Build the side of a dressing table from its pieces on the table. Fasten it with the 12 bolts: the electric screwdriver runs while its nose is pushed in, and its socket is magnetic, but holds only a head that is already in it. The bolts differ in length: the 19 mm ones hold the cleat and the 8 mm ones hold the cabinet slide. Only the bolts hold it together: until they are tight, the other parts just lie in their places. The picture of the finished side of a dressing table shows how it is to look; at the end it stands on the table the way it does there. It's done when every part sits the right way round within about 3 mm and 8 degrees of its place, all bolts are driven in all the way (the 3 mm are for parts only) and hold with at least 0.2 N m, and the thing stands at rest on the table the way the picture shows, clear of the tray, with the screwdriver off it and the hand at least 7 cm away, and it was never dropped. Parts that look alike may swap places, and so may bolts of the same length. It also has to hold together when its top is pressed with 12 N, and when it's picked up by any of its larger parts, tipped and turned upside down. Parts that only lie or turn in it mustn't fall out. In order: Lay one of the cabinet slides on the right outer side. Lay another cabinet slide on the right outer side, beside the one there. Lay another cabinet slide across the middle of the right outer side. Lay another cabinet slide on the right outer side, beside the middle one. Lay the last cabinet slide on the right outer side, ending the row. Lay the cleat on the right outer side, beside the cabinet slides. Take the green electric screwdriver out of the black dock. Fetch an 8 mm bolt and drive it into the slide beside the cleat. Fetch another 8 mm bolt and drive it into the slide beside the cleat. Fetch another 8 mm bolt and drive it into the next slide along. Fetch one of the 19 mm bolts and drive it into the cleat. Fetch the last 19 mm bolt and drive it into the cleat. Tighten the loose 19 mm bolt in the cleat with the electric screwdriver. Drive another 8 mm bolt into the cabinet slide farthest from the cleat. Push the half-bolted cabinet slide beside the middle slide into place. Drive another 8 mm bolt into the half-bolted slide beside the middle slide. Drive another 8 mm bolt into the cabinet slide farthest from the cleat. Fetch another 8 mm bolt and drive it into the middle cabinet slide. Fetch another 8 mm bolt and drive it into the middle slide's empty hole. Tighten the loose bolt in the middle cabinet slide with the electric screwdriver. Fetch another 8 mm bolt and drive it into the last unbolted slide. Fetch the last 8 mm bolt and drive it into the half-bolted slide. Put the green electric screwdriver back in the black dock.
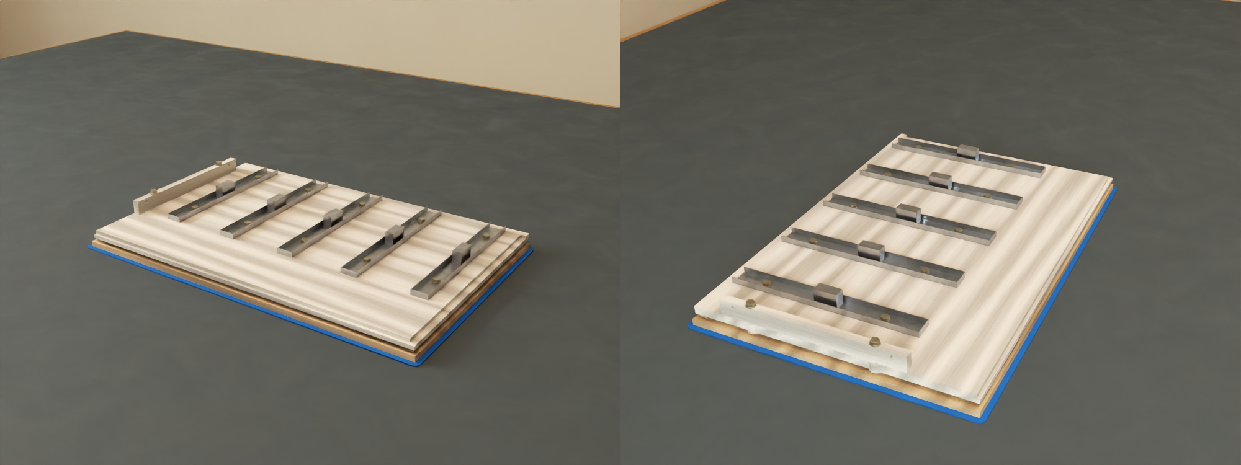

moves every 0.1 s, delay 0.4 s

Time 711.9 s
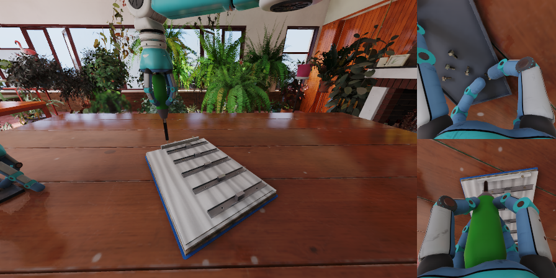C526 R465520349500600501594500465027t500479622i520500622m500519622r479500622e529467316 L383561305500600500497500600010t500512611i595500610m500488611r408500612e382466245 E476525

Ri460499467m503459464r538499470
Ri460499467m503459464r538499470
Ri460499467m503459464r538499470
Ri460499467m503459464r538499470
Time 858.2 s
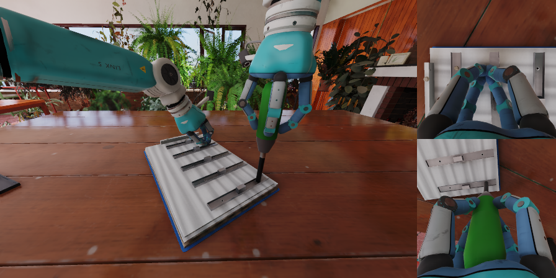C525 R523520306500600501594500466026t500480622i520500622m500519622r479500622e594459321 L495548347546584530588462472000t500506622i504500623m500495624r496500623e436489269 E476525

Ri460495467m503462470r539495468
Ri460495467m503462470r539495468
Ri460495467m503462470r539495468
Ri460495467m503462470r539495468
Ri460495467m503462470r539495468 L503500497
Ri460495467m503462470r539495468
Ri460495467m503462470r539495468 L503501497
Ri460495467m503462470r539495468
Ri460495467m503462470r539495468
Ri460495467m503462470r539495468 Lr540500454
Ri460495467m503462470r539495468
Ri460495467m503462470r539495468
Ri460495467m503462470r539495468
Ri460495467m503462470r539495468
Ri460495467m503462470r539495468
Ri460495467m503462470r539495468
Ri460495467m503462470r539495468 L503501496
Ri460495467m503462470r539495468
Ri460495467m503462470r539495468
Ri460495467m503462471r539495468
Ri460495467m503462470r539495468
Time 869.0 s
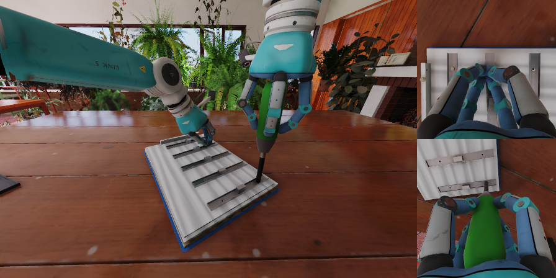C525 R523520306500600501594500466026t500480622i520500622m500519622r479500622e594459321 L496548346545583531588462472000t500505622i504500624m500494625r496500625e435488269 E476525

Ri460495467m503462470r539495468
Ri460495467m503462470r539495468
Ri460495467m503462470r539495468
Ri460495467m503462470r539495468
Ri460495467m503462470r539495468
Ri460495467m503462470r539495468
Ri460495467m503462470r539495468
Ri460495467m503462470r539495468
Ri460495467m503462470r539495468
Ri460495467m503462470r539495468
Ri460495467m503462470r539495468
Ri460495467m503462470r539495468
Ri460495467m503462470r539495468
Ri460495467m503462470r539495468
Ri460495467m503462470r539495468 L503501496
Ri460495467m503462470r539495468 L503499496
Ri460495467m503462470r539495468 L502497497m500545450
Ri460495467m503462470r539495468 L501496501501501501500
Ri460495467m503462470r539495468 L500497504503501502500
Ri460495468m503462471r539495469 L499499505503500502500m500544450r544500450
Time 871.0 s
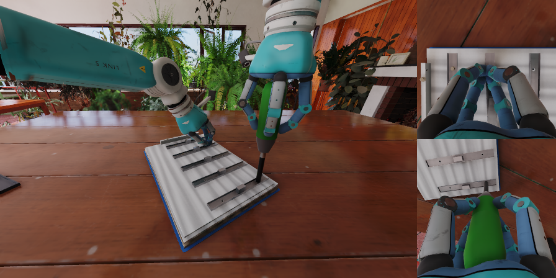C525 R523520306500600501594500466026t500480622i520500622m500519622r479500622e594459321 L496548346545584531588462472000t500505622i504500624m500494625r496500625e434488269 E476525

Ri460495468m503462471r539495469 L497502505502500502500m500542449r541500449
Ri460495468m503462471r539495469 L496504505
Ri460495467m503462470r539495468 L497505504m500545450r545500450
Ri460495467m503462470r539495468 L498504502m500544451r545500451
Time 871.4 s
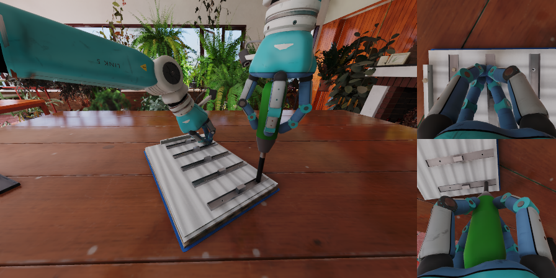C525 R523520306500600501594500466026t500480622i520500622m500519622r479500622e594459321 L496547346545584532589464470000t500505622i504500624m500494625r496500625e435487269 E476525

Ri460495468m503462471r539495469
Ri460495468m503462471r539495469
Ri460495468m503462471r539495469
Ri460495467m503462470r539495468
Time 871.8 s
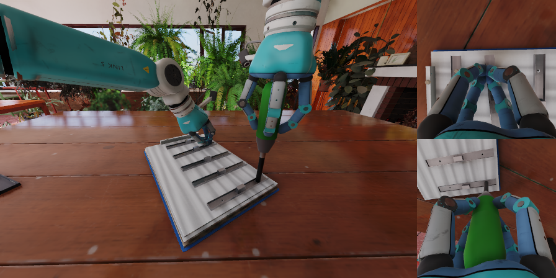C525 R523520306500600501594500466026t500480622i520500622m500519622r479500622e594459321 L496548347544584533589466470000t500505622i505500624m500495625r496500625e437488269 E476525

Ri460495468m503462471r539495469
Ri460495468m503462471r539495469
Ri460495468m503462471r539495469
Ri460495467m503462470r539495468
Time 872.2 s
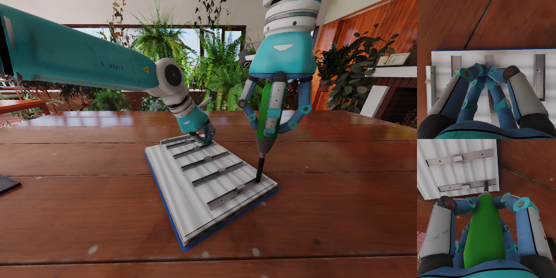C525 R525520306500600501594500465026t500480622i520500622m500519622r479500622e595459321 L498547348544584533589466469000t500505622i505500624m500495625r497500625e438487270 E476525

Ri460495467m503462470r539495468
Ri460495468m503462471r539495469
Ri460495468m503462471r539495469
Ri460495468m503462471r539495469
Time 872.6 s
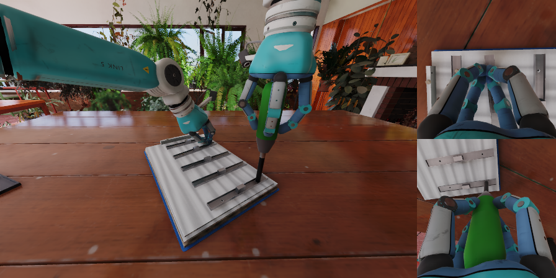C525 R525520306500600501594500465026t500480622i520500622m500519622r479500622e595459321 L498547348544584533589466469000t500505622i505500624m500495625r497500625e438487270 E476525

Ri460495467m503462470r539495468
Ri460495467m503462470r539495468 L499506502
Ri460495468m503462471r539495469 L499507502
Ri460495468m503462470r539495468
